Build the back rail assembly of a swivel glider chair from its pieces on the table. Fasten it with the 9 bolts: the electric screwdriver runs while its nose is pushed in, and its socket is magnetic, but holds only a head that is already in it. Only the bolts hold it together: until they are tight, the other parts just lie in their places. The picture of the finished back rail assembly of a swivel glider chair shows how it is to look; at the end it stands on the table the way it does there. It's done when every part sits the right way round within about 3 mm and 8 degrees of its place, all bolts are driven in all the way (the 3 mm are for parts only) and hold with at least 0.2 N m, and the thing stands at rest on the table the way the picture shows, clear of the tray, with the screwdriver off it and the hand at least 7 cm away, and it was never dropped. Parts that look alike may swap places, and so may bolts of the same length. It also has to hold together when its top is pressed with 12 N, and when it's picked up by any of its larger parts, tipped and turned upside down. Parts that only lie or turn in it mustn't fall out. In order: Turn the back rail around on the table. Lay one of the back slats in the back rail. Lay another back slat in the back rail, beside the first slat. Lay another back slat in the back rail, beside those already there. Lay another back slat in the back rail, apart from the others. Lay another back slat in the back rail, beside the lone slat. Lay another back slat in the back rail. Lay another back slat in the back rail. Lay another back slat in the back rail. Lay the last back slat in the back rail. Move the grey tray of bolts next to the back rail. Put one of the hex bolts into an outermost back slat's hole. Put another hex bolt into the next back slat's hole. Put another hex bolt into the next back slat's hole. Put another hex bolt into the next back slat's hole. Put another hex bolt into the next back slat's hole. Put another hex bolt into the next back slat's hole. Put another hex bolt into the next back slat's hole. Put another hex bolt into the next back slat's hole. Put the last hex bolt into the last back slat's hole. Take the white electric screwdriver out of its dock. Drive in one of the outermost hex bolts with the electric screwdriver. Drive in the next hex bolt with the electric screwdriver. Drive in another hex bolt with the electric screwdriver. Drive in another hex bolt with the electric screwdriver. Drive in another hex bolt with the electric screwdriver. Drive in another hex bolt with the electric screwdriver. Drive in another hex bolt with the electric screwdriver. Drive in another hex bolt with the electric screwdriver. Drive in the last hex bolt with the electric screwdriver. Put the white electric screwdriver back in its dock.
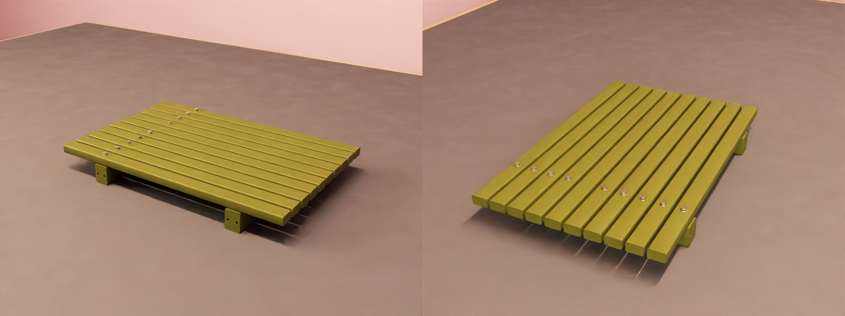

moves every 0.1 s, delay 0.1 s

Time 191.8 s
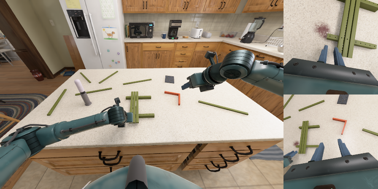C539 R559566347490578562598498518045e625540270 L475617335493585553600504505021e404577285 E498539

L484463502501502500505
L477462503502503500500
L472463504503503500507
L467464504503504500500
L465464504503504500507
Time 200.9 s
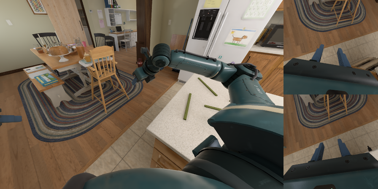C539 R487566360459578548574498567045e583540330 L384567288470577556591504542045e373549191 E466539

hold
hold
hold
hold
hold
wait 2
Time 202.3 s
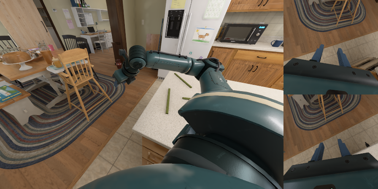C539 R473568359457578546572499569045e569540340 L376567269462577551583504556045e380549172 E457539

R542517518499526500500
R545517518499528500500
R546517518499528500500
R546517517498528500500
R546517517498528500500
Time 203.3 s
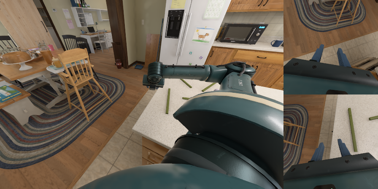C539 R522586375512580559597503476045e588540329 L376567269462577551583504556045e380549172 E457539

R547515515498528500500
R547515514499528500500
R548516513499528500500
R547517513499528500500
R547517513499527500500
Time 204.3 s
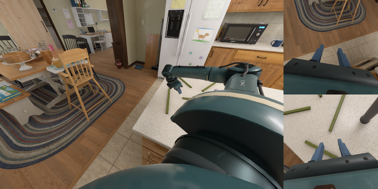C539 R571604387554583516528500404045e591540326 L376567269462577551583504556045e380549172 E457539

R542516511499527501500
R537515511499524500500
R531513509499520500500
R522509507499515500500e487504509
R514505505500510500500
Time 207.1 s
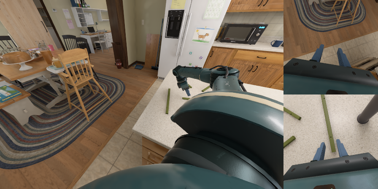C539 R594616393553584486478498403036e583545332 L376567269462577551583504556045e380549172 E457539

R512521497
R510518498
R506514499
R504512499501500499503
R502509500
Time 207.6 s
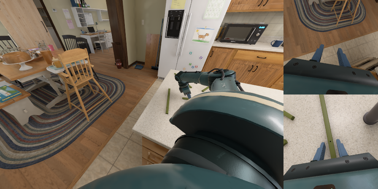C539 R599626392553584486478498403036e582548332 L376567269462577551583504556045e380549172 E457539

R501506500500499500500
R501502500500500500495
R501500500500500500500
R500500500
R500500500500500500477
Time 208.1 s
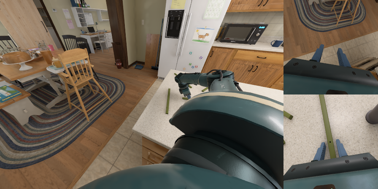C539 R600628391554583487478498402034e582549333 L376567269462577551583504556045e380549172 E457539

hold
hold
hold
R500500500500500500491
R500500500500500500491
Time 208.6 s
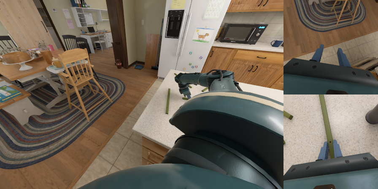C539 R600628391554583487478498402017e582549333 L376567269462577551583504556045e380549172 E457539

R500500500500500500492
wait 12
R500497500
R499493500
R500486500
R500479501
R500471501
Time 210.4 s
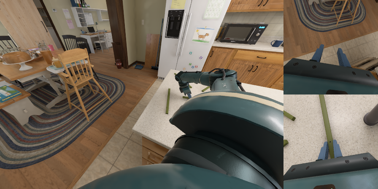C539 R600624391554583487478498402017e583548332 L376567269462577551583504556045e380549172 E457539

R499463501
R496459499500498500500
R492459497500495500500
R484465494500490499500
R475473492500485499500
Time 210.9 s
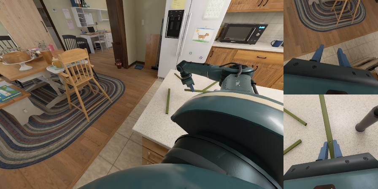C539 R597604391554584490483499401017e589541328 L376567269462577551583504556045e380549172 E457539

R465480491501479499500
R458485490501475500500
R454487489501473500500
R452488488500472499500
R452489488500472499500
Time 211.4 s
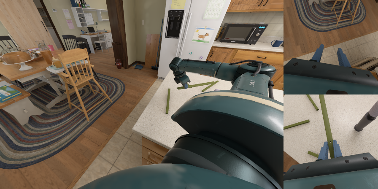C539 R577594386554583516527501404017e595537322 L376567269462577551583504556045e380549172 E457539

R453488488501473499500
R453488488501473500500
R452489488501472500500
R452489488501472500500
R451488488501472499500
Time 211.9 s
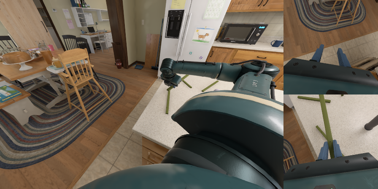C539 R552588380540581542571502430017e596536321 L376567269462577551583504556045e380549172 E457539

R451487487501473499500
R450487486501473500500
R450487486501472500500
R449488485502472500500
R450488486502472499500
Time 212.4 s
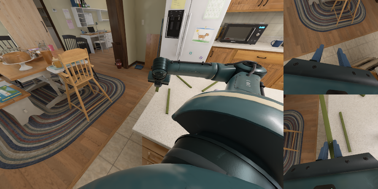C539 R526581374514580558597502475017e592538325 L376567269462577551583504556045e380549172 E457539

R450487486501472499500
R449487486501472500500e483502513
R449487486501472500500 Le500501500
R450488485501473500500e480501514
R449488484502473500500 Le499503501
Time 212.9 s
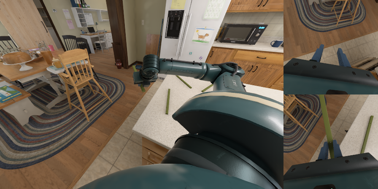C539 R498575368484579559596500527017e583541333 L376568269462577551583504556045e380549171 E457539

R449487482502472500500e477498514
R451489480501472500500 Le500503501
R457487483501475500500e478495511
R464492486501479500500
R474492491501485501500
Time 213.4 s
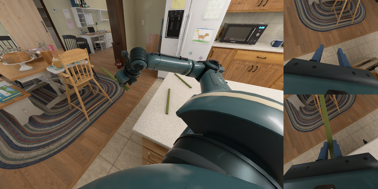C539 R472568359458578546572498569017e570542340 L376568269462577551583504556045e380550172 E457539

R484495494501491501500
R492497497501495500500
hold
hold
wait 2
E502500
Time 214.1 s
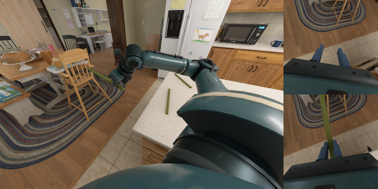C539 R466567357452578541563497578017e565542342 L376568269462577551583504556045e380550172 E457539

R500500500500500501500 E518500
E547500
E581500
E609500
E621500
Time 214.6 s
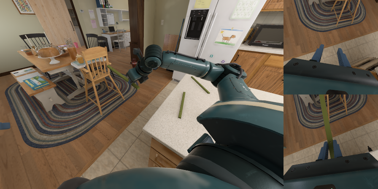C539 R494567361462577550578498562017e589542325 L388568295474577558593504537045e371550198 E470539

E616500
E593500
E558500
hold
hold
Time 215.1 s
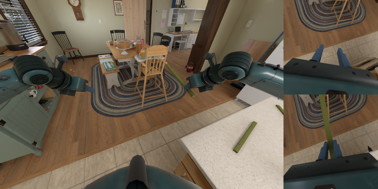C539 R561567346491577563599498516017e625542269 L436568341505577563599504487045e374550265 E499539

hold
hold
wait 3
B498499497
B492497489
B483494476
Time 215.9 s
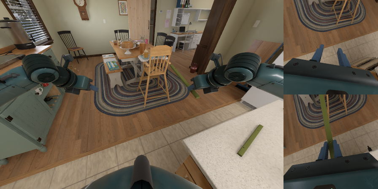C539 R563567345493578563599498514017e626542267 L438568342506577563599504485045e374550267 E500539

B473491462
B464488450
B457485440
B451484432
R500499499 B448483427
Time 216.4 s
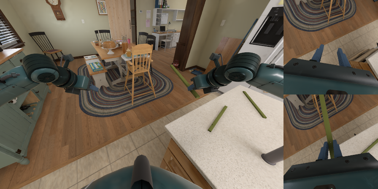C539 R563567345493577563599498514017e626542266 L438568342506577563599504485045e374550267 E500539

B446483425
B446483425
B448484427
B452485432
B457486439
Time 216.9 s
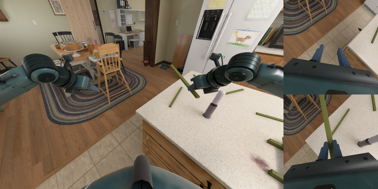C539 R563567345493577563599498514017e624542272 L438567342506577563599505485045e372550267 E500539

B464488450
B473491462
B483494474
B493497488
B498498495
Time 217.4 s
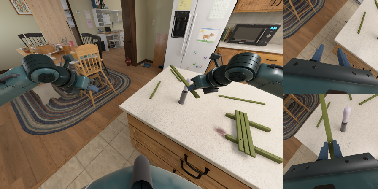C539 R563567345493577563599498514017e626542268 L438567342506577563599505485045e374550268 E500539

B500495494
B500490487
B499484480
B498480474
B498476469
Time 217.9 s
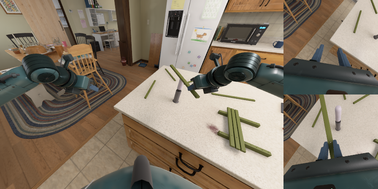C539 R563567345493577563599498514017e625542268 L438568342506577563599504485045e373550266 E500539

B498473464
B498470460
B497468457
B497465454
B497464452
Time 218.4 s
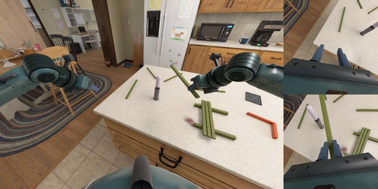C539 R563567345493577563599498514017e626542266 L438568342506577563599504485045e375550268 E500539

B497463450
B497462449
B497462450
B497463450
B497464452
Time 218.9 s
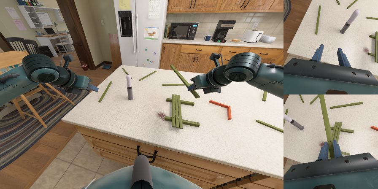C539 R563567345493577563599498514017e626542266 L438568342506577563599504485045e375550268 E500539

B497466455
B497468458
B498472462
B498475466
B498478471
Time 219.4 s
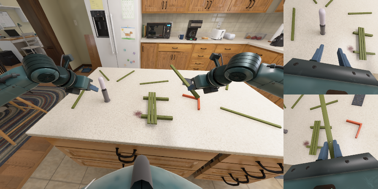C539 R563567345493577563599498514017e624542268 L438567342506577563599505485045e372550266 E500539

B499482477
B500487483
B500492488
hold
hold
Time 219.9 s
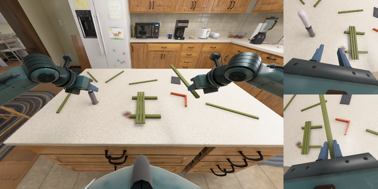C539 R563567345493577563599498514017e626542266 L438567342506577563599505485045e374550268 E500539

hold
hold
hold
hold
hold
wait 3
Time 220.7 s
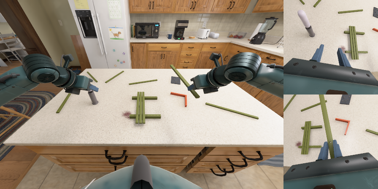C539 R563567345493577563599498514017e626542266 L438568342506577563599504485045e375550268 E500539

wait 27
R500500500500500501500 L502500500500500499500
R499499502499500503500 L507499500499499497500
R497498504498500507500 L515498500499499494500
R496497506497501511500 L526496501499498489500
R495496508496501515500 L536495501498497484500
R494495511495501520500 L545494501497497480500
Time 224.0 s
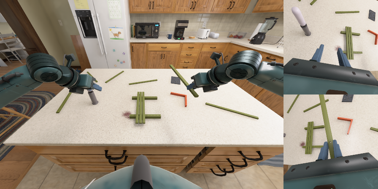C539 R562566347486578560599508513017e626542266 L445567342512577562599495487045e377551271 E500539

R493495513494501522500 L550493502496496478500
R492493513494501523500 L553492502496496477500
R492493513494501523500 L553490503497496477500
R492492513494502523500 L552489502497496477500
R493492513494501523500 L552488502497496476500
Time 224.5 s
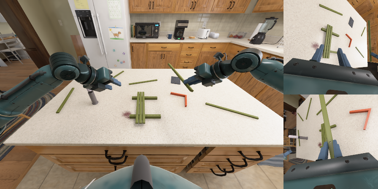C539 R558564353456573552588547509017e626545266 L472562343538571559590456495045e387558283 E500539

R493491513494501524500 L551489502497495476500
R494491514494501524500 L551489503496495477500
R494492513493501523500 L551490503496496477500
R494492513493502522500e495509506 L551490503497496477500
R493491513494502523500 L550490503497496477500
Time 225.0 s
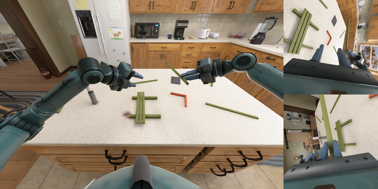C539 R553560360429554545560580499017e624550269 L500556345560553559563422506045e403568292 E500539

R494491514494501523500 L550490503497496476500
R495491515494501523500 L550491504497496477500
R495491514494501522500 L548491503497496478500
R496492512495501520500 L542491502497496480500e547526494
R497493509495501516500 L533492501498496484500
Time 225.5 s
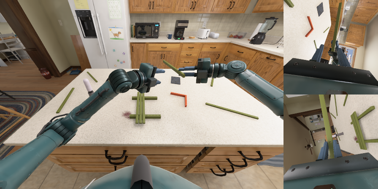C539 R549555367413525542522597487017e619558273 L527550347574528561524404515045e427581294 E500539

R497495507497501511500 L523493501499497489500
R498497504498501507500e493510503 L514495500500499493500
R499498502 L506498500500500496500
R500500500500500501500
R500500500
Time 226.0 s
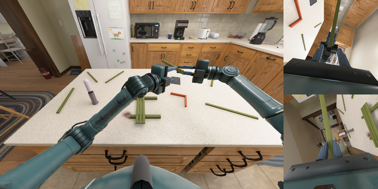C539 R547553370410511542503598481017e616564275 L538547347576515564505402518045e440588291 E500539

hold
hold
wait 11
L500500500500500500497
L504500503500500500507
L509501508500500500490
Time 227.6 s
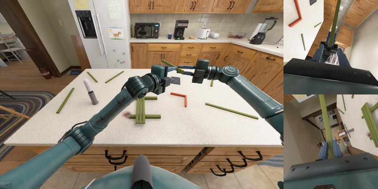C539 R547553370410510542503598482017e616565275 L538547347576515564505402518044e440588291 E500539

L516501513499501501494
L521501518
L521501518
L518501516500501500500
L513500512
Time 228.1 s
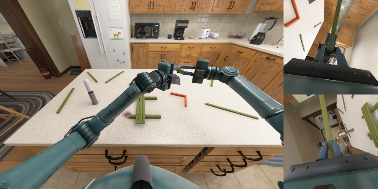C539 R547553370410510542503598482017e616565275 L547548355576517563506402519036e447583295 E500539

L509501508
L505501504
hold
hold
L500500500500500500481
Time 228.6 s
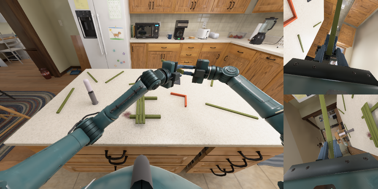C539 R547553370410510542503598482017e616565275 L551548359576517562506402519036e450581296 E500539

hold
hold
hold
L500498501500500500491
L500498501500500500491
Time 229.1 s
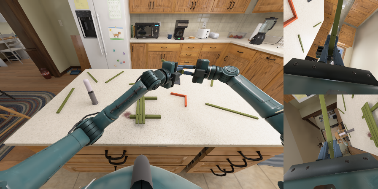C539 R547553370410510542502598481017e616564275 L551548359576517562506402519018e450581296 E500539

L500499500500500500491
hold
L500499500
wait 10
R500502499500500499526
R501501499
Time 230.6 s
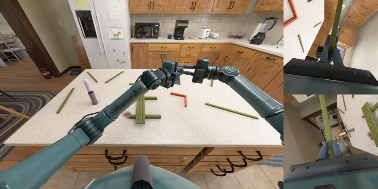C539 R547553370410510542502598481018e616564275 L551548359576517562506402519017e450580296 E500539

R503500498501500500522
R510499495
R518499491e506503491
R524498487501499498500e508504487 L498502499500500501500
R527499485501499496500 L495505498501501503500
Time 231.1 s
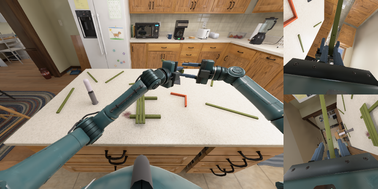C539 R553553367410510542503598482045e617565272 L551548359577517562506402520017e450580297 E500539

R523501484502500491500 L488510496501501508500
R517504484504499486500 L482516494501502513500
R508507485506499481500 L475522491501503518500
R501510487507499476500 L470528489501504522500
R497512488507498474500 L467531488501505524500e468490503
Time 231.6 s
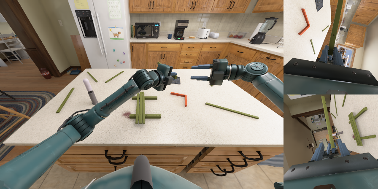C539 R562555359414529543527596489045e624560264 L542556355573533560528406518017e441578298 E500539

R497512488508498473500 L466533487501505525500
R498512488508499473500 L466532487502504525500
R498512488508499473500 L466530487502504525500
R498511489507499473500 L464530488501504525500
R499510490507499473500 L463531488501504525500
